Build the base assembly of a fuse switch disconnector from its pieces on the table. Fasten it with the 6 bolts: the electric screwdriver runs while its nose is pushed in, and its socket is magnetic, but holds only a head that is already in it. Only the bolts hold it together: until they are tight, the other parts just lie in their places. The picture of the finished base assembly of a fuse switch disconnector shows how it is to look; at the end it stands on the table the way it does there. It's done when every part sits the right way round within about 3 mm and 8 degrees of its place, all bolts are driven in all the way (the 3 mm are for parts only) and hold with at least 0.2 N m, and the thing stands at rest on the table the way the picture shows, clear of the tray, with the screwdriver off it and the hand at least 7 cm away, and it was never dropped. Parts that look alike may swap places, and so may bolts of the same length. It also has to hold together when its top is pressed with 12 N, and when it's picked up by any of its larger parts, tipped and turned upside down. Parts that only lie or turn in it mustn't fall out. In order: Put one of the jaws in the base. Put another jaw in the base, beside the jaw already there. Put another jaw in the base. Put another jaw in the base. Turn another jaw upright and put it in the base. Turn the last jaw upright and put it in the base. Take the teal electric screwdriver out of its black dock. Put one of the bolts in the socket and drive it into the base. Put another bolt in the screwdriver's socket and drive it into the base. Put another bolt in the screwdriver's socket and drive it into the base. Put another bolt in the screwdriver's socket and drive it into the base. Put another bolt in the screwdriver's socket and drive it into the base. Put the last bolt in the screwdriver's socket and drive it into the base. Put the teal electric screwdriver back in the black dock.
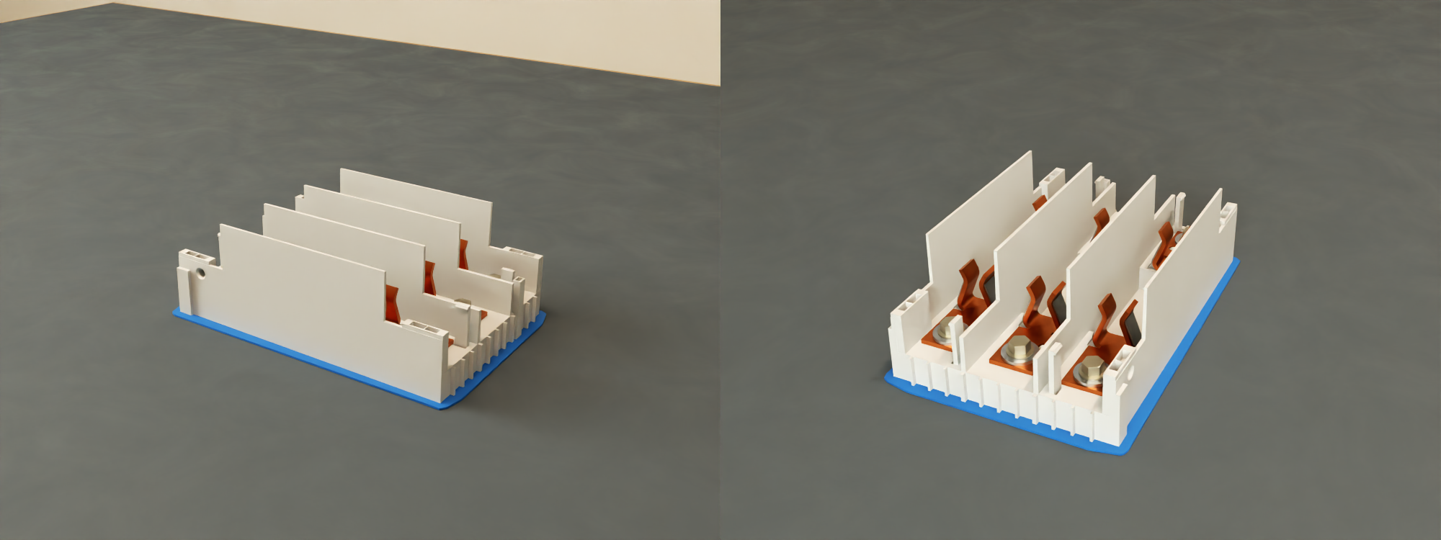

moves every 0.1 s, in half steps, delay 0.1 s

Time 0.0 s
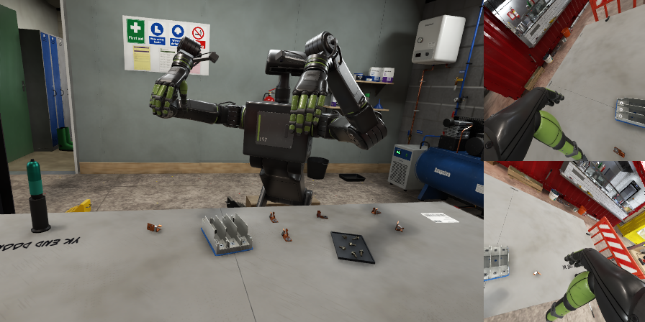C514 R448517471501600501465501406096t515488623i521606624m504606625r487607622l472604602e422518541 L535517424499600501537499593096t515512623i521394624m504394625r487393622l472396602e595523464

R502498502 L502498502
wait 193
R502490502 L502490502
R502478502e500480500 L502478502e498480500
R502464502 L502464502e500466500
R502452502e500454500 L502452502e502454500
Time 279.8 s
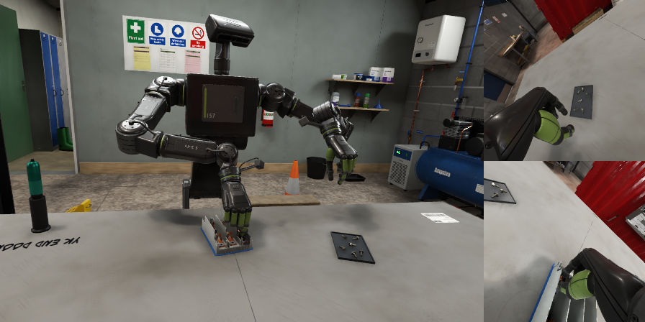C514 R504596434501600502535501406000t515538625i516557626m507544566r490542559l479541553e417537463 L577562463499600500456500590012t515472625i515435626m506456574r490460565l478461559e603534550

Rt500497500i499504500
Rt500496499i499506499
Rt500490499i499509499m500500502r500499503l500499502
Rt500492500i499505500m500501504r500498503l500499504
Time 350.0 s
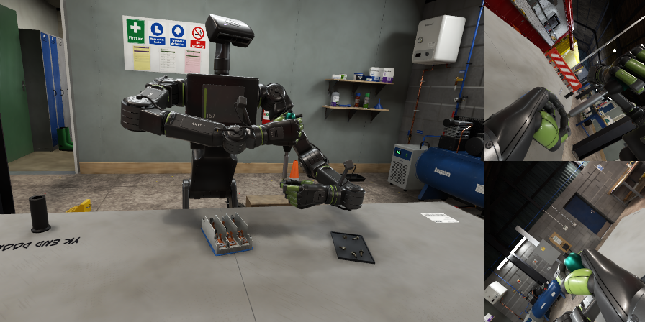C514 R543519472555490583582485444000t535563603i520537568m505536568r491532565l479531563e424519457 L533566459417493555555501583000t518459606i519446608m507455563r490457556l478458551e571564526

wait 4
L498496502
Rr498510485
L498494502
hold
hold
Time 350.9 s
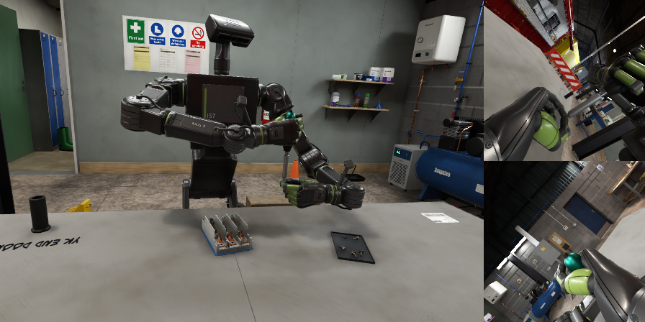C514 R543519472555490583582485444000t535563603i520537568m505536568r490532565l479531563e424519457 L533566459417493555555501583000t518459606i519446608m507455563r490457556l478458551e571564527

Ri500510489
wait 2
Rr499510485 L498496500
hold
L500496500
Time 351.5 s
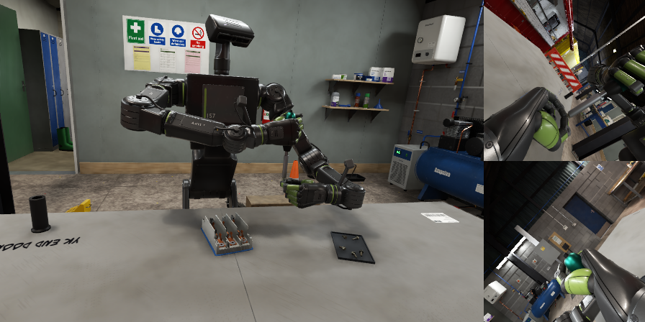C514 R543519472555490583582485444000t535563603i519537568m505536568r490532565l479531563e424519457 L533566459417493555555501583000t518459606i519446608m507455563r490457556l478458551e571564526

L500496500500498500500
Ri501509489 L498496502500488500500
Rr500510484 L498496504500476500500
L499496506500468500500
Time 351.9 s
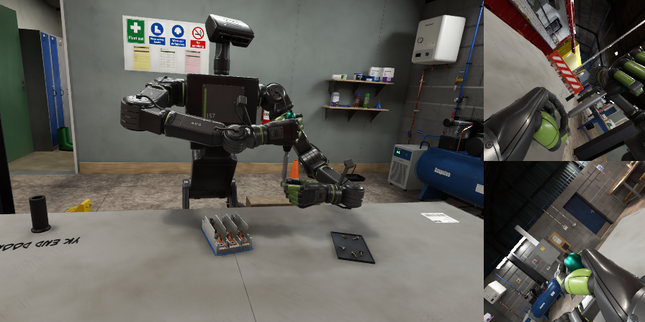C514 R543519472555491583582485444000t535563603i520537568m505536568r491532565l479531563e424519457 L533566458412493548548501588000t518459606i519446608m507455563r490457556l478458551e572566531

L499496506500466500500e510520565
L499498506500466500500
L500498504500466500500
L498498504500466500500
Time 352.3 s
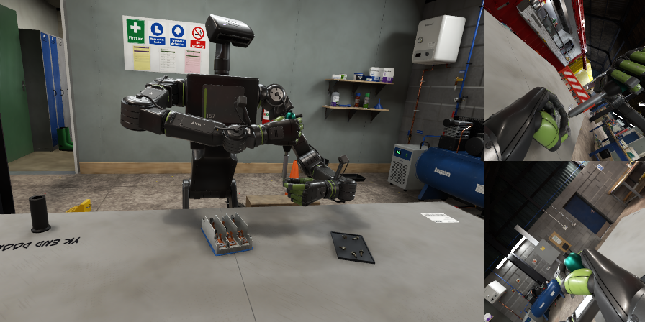C514 R543519472555491583582486444000t535563603i520537568m505536568r491532565l479531563e423519457 L533566458404493527527501596000t518459606i519446608m507455563r490457556l478458551e573570542

L497496506500466500500
Ri501509489 L497498506500466500500
Rr499510485l498510484 L497498506500466500500
L498498504500466500500
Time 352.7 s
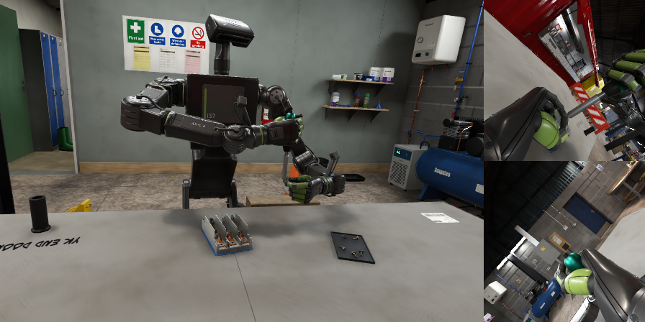C514 R543519472555490583582486444000t535563603i520537568m505536568r491532565l479530563e424519457 L534565458400493502502501600000t518459606i519446608m507455563r490457556l478458551e571573555

L496498504500466500500
L496498504500466500500
L495498506500466500500
L495500506500466500500
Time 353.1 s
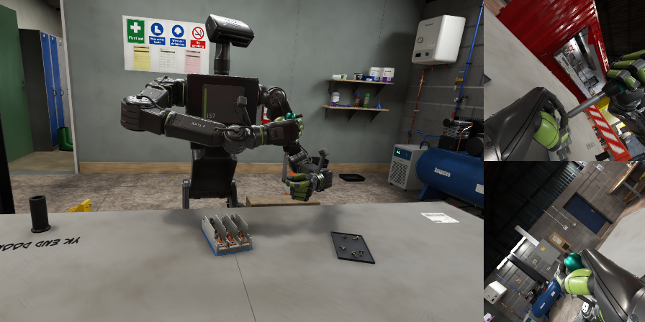C514 R543519472555490583582485444000t535563603i520537568m505536568r491532565l478530563e424519457 L534565458403493476476501597000t518459606i519446608m507455563r490457556l478458551e566576567

L495500506500466500500
L496500504500466500500
Rl499510483 L496498504500468502500i504518484e481500534
L496498502497478506500
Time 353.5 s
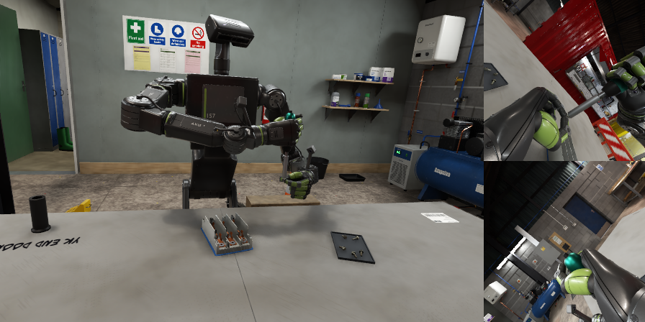C514 R543519472555490583582486444000t535563603i520537568m505536568r491532565l479530563e424519457 L534565458414493450450501587000t518459606i519446608m507455563r490457556l478458551e560577579

L496498500493490509500
L494498499491498511500
L494496499491500513500
hold
